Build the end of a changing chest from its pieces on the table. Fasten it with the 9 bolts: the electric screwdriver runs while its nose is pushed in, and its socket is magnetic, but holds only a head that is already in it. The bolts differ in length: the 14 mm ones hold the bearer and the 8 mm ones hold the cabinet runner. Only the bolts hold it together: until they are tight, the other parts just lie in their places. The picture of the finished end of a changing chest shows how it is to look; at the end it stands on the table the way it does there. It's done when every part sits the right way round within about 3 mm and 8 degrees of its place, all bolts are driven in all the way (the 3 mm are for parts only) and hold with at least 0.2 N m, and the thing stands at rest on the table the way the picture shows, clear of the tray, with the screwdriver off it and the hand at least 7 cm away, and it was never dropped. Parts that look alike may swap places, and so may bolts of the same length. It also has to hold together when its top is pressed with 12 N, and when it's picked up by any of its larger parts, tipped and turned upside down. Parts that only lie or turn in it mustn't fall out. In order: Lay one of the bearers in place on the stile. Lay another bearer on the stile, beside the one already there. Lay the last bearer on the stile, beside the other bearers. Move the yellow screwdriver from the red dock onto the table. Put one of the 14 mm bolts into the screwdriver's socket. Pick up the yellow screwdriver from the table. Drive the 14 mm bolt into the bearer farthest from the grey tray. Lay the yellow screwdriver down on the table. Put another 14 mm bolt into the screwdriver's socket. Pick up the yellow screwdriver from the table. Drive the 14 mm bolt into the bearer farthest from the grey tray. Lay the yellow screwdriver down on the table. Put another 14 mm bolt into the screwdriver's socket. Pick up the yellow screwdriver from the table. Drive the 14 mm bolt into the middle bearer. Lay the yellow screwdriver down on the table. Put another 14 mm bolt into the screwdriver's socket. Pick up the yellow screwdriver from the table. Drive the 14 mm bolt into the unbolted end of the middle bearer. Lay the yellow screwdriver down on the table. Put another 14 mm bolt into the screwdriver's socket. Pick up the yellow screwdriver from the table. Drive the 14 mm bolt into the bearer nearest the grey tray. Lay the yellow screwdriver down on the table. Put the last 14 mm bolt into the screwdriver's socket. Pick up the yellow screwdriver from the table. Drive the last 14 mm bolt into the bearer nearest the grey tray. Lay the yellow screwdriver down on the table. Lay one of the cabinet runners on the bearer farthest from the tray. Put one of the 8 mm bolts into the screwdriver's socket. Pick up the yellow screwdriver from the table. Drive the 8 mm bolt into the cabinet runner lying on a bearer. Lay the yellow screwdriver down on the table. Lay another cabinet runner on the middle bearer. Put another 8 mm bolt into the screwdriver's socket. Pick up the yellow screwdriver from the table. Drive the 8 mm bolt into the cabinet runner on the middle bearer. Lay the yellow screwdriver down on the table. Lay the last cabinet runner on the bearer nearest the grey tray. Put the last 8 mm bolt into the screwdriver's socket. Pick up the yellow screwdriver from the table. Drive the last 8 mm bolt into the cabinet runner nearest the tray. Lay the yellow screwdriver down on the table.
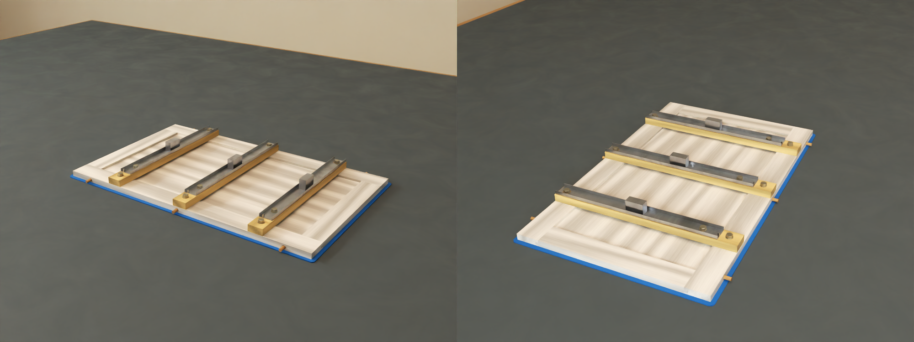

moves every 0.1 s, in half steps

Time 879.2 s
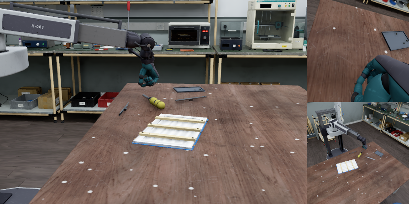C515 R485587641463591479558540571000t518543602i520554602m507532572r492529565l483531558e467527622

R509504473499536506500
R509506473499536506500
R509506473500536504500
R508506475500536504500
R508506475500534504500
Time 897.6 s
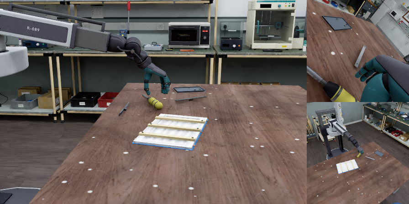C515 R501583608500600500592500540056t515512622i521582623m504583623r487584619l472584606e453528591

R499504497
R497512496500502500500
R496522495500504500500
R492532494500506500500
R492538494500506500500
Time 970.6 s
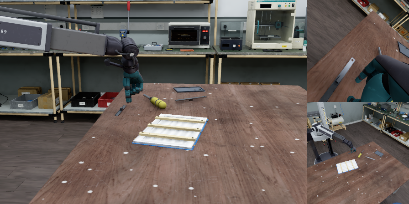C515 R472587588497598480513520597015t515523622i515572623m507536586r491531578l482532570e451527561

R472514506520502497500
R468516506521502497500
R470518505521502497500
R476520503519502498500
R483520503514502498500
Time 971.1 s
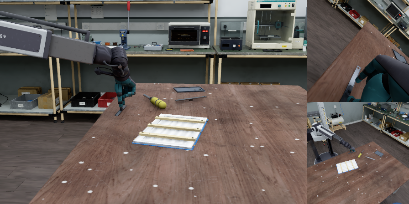C515 R464592590500600498515502599015t515523622i515572623m507536586r491531578l482532570e442534554

R491520500
R496518498
R501512498
R501508498
hold
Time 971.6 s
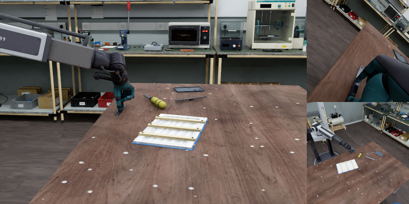C515 R463596591500600500515500599015t515523622i515572623m507536586r491531578l482532570e441538553

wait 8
Rt501500501
hold
hold
hold
Rt500503500i500496500
Rt500504499i500495499
Rt501509498i501491499m500499497r500499496l501500498
Rt501509498i501492499m500498496l501499496
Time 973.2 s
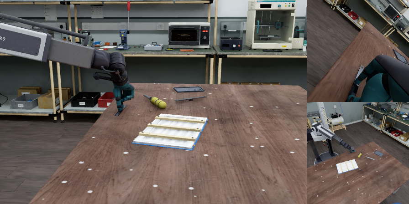C515 R463596591500600500515500599009t515527622i516566622m507536586r491531578l482532570e441538553

Rm500498496r500499496
Ri500497499m500498496r500499496l501499496
Rt499498501i499503501m500502504r500501503l500501504
Rt500503500i500499500m500501502r500500501l500501503
Rt500504499i500497500m500500498r500500497l500500499
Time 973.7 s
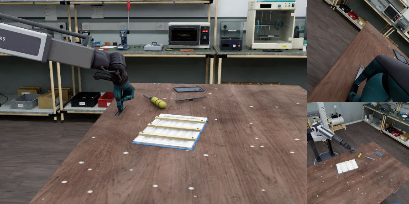C515 R463596591500600500515500599003t516531621i516564622m507535584r492531577l483532568e441539553

Rt500506498i501494499r500499496l501499496
Rt500507498i501493498m500498496r500499496
Rm500499496r500499496l501500496
Rm500499496r500499496l501500497
Ri501494499m500499496r500499496l501500497
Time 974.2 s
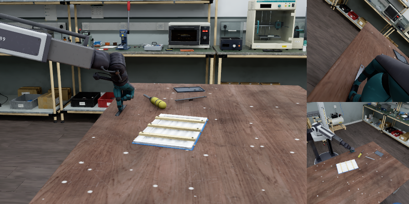C515 R463596591500600500515500599000t515533621i516562622m507533578r492529571l483531562e441539553

Rm500499496r500499496l501500497
Rm500500496r500500496
hold
Rr500500497
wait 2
Rt501506499r499501498
hold
R501498498
R500496500
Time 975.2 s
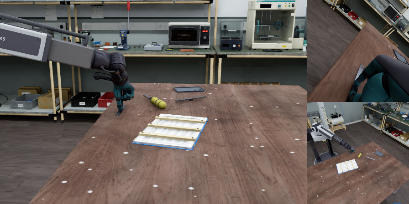C515 R463596591500600500515500599000t515533621i516562622m507533573r492529566l483531558e441538553

R500492500r500500498l500500501
R501484498
R502478496
R502472496
R501474498
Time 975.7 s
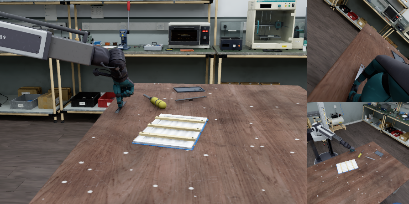C515 R463591590500600500515500599000t515533622i516562622m507533573r492529566l483531558e440535553

R501484498
hold
Rt501507498
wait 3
Rt501506498
R501496498
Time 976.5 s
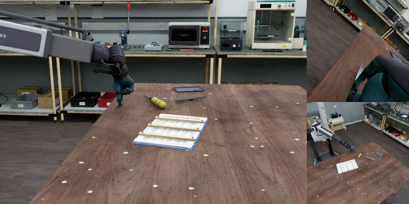C515 R463589590500600500515500599000t516534622i516562622m507533573r492529566l483531558e440533553

R501488498
R503480495500502500500
R508472488500506500500
R515474476500514500500
R523482460500522500500
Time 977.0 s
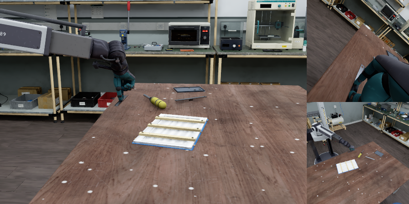C515 R465584588500600500520500598000t516534622i516562622m507533573r492529566l483531558e440529551

R529492447500530500500
R534496439500534500500
R535498437498536499500
R535500435497536501500
R535500435497538501500
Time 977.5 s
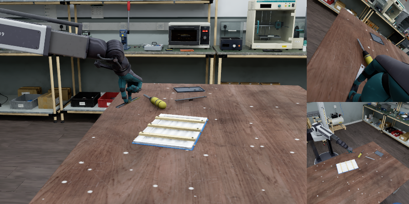C515 R472583574500600499546501589000t516534622i516562622m507533573r492529566l483531558e440527540

R536500438498536499500
R535500435498536499500
R535500435500536500500
R535498435500538500500
R535498437497538501500
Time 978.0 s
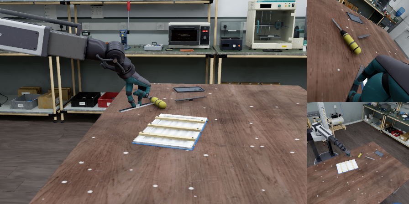C515 R481583557498600500573501568000t516534622i516562622m507533573r492529566l483531558e441527530

R535498437497536501500
R536500438497536501500
R537500436498536499500
R537500436498536499500
R537500436497536501500
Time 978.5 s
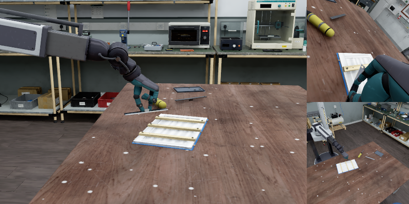C515 R491583541497600500592503540000t516534622i516562622m507533573r492529566l483531558e444527522

R535500439497536501500
R533500440497534501500
R530500441500534500500t501507498
R532500442500534500500
R533502440497534501500
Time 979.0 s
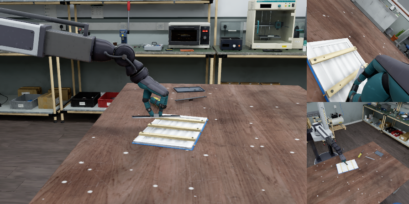C515 R500583524496600501600504506000t516534622i516563622m507533573r492529566l483531558e450527516

R533502440497534501500
R533500440499534502500
R534500441499534502500
R534502443500532504500
R528506454500526509500
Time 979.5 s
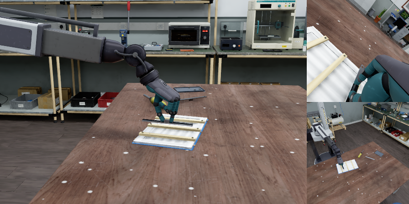C515 R509583508494600502597506475000t516534622i516563622m507533573r492529566l483531558e460527509

R524508467503518515500
R516508481504510518500
R509508491504504518500
R504506497503500513500
hold
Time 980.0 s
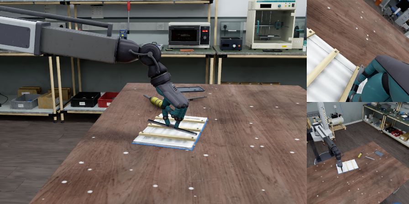C515 R512585504481598506592520467000t516534622i516563622m507533573r492529566l483531558e470526506

hold
hold
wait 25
R500504500502498501500
R498508499503496504500
R498510499503496504500
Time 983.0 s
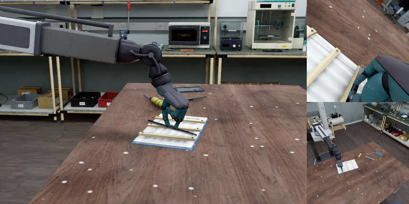C515 R512586504479598507592522469000t516534622i516563622m507533573r492529566l483531558e471527505

R499510497
R499510497
R501508498
R500506500
hold
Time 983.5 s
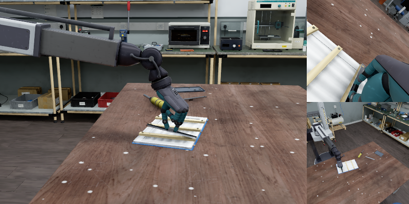C515 R512588504479597507593523470000t516534622i516563622m507533573r492529566l483531558e471529505

R497502501501500498500
R497502501t500507497
R497502501499500497500
R498502499
R496502498499500497500
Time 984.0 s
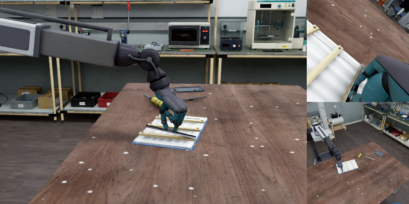C515 R511589504480598507593521470000t516534621i516563622m507533573r492529566l483531558e469529506

R496502498499500497500
R498502499499500497500
R497504501499500497500
R497504501499500497500
R497504501498500495500
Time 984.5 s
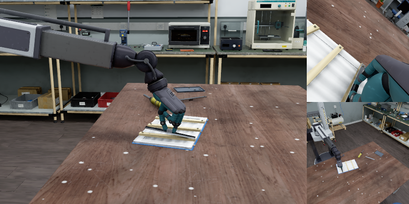C515 R510590504483598506594518469000t516534621i516563622m507533573r492529566l483531558e467530506

R497504501497500492500
R497504501497500492500
R497506501497500489500
R498506499497500489500
R498506499498500490500
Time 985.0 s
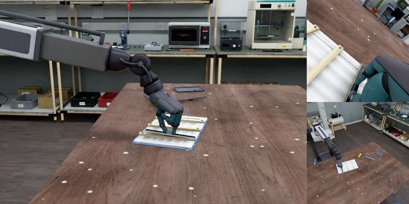C515 R510591504492600503595509469000t516534621i516563622m507533573r492529566l483531558e462533508

R498504499497500492500t500504499i500496499r500500499
Rt500501500i500499500r500500499l501500500
R501500498t500499500i500501500r499500500l500500499
Rr499500500l499500500
Rt500499500i500501500r500500499l500500501
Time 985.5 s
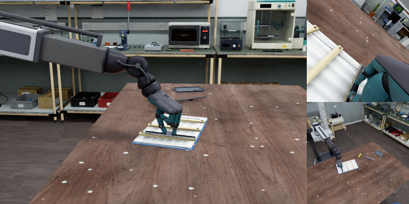C515 R510592504495600502595505469001t515533621i516565623m507533573r492529566l482531558e460534508

Rt500499500i500501500r501500500
Rt500496500i500503500l501500500
Rt500492500i500506500m500501505r500500505l500500505
Rm500502508r499501508l500501508
Rm500501508r499502509l500501509
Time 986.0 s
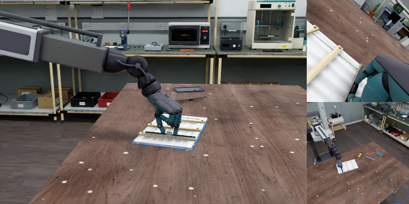C515 R510591504495600502595505469008t515528621i516568623m507533575r492529568l483531561e460534508

Rm500501506r499502507l500501507
Ri499501500m499501505r500501503
Rr500500502
Rt500499501m500501503r500500501l500501502
Rm500501503r500500501
Rm500501502
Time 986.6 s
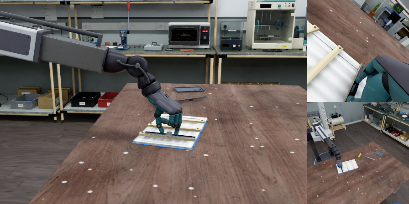C515 R510591504495600502595505469015t515524622i515572623m506536586r491531578l482532570e460534508

hold
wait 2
R501496498
R501490498
R501482498
R500476496
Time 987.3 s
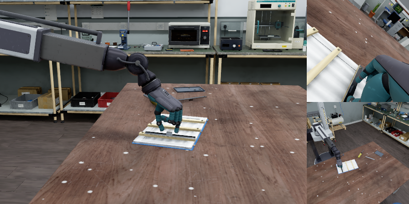C515 R510589504495600502595505469015t515524622i515571623m506536587r492531578l482532570e460533508

R497474489502500505500
R491474478503500511500
R488478462506500519500
R482482455508500524500
R484486461508500520500
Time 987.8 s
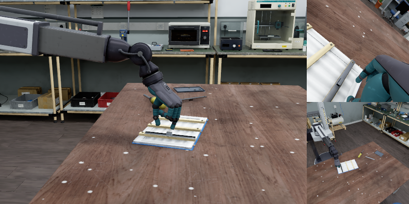C515 R507583497483598505594518469015t515524622i515571623m506536587r492531578l482532570e463525501

R489492472504500513500
R496496487503500508500
hold
R501500498
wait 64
R501498498
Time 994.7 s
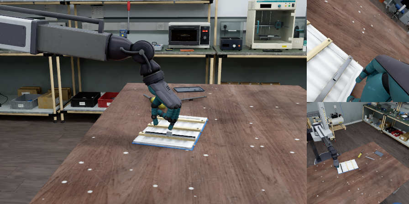C515 R505582494477597508592524470015t515524622i515571623m506536587r492531578l482532570e465523497

R501492498
R499484497
R499478497
R501478498
R500484500
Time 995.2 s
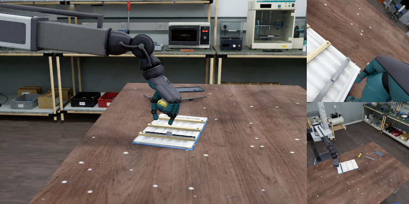C515 R505577494477597508592524470015t515524622i515571623m506536587r492531578l482532570e465520496

R500490500
hold
hold
R501500498
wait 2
B500502500
B500506500
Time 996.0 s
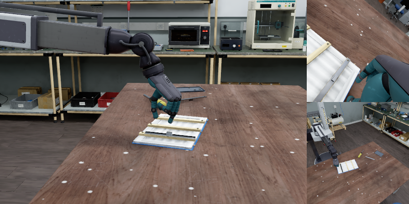C515 R505577494477597508592524470015t515524622i515571623m506536587r492531578l482532570e465518497

B501513500
B501520500
B501527500
B501533500
B502539500
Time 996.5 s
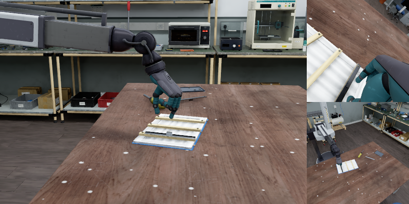C515 R506577508477597508592524470015t515524622i515571623m506536587r492531578l482532570e466518508

B502546500
B502551500
B503556500
B503560500
B503564500
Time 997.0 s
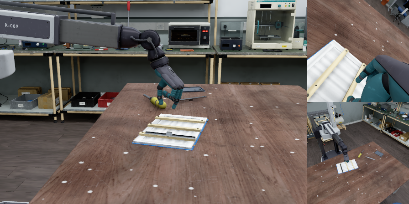C515 R511577537477597508592524470015t515524622i515571623m506536587r492531578l482532570e470518536

B503567500
B503569500
B503570500
B503572500
B503573500
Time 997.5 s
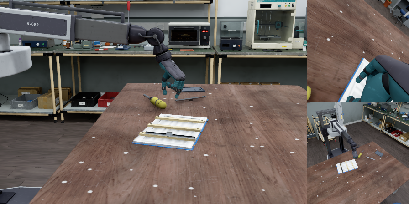C515 R515577570477597508592524470015t515524622i515571623m506536587r492531578l482532570e475518573

B503572500
B503571500
B503568500
B503566500
B503563500
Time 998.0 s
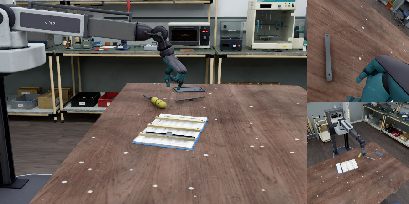C515 R520577607477597508592524470015t515524622i515571623m506536587r492531578l482532570e480518610

B503560500
B502556500
B502550500
B502545500
B502539500
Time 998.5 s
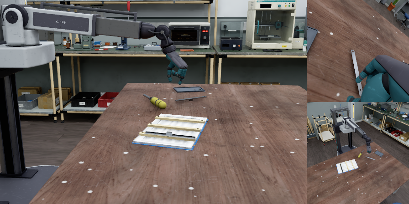C515 R524577636477597508592524470015t515524622i515571623m506536587r492531578l482532570e484518638

B501533500
B501526500
B501519500
B501513500
hold
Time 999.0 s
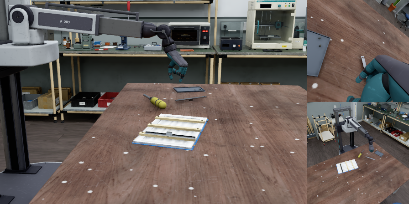C515 R526577649477597508592524470015t515524622i515571623m506536587r492531578l482532570e486518651

hold
hold
hold
hold
hold
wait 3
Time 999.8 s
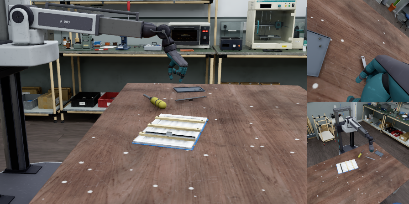C515 R526577649477597508592524470015t515524622i515571623m506536587r492531578l482532570e486518651

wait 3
Rt500497500i500504500
Rt500488502i500514500
Rt499476502i500525498
Rt500473500i501527496
Rt500478498i501519496
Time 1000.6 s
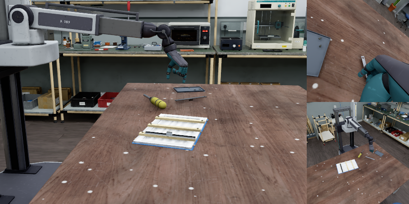C515 R526577649477597508592524470047t515503624i515594621m506536587r492531578l482532570e486518651

Rt500487497
hold
hold
Rt500499500
hold
R502500501t501504500i500498500
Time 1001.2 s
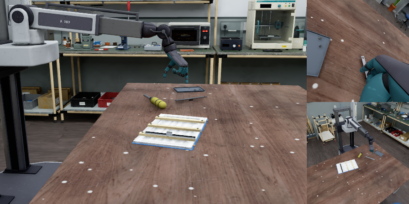C515 R526577649477597508592524470064t515490622i516603619m506536587r492531578l482532570e486518651

R505502512498502499500t500507500i499495501
R513506527496506498500t500510500i499492502
R521510547495512497500t500510500i500491503
R528512564493516496500t500510496i500491500
R533514575493516496500t500512489i500489493
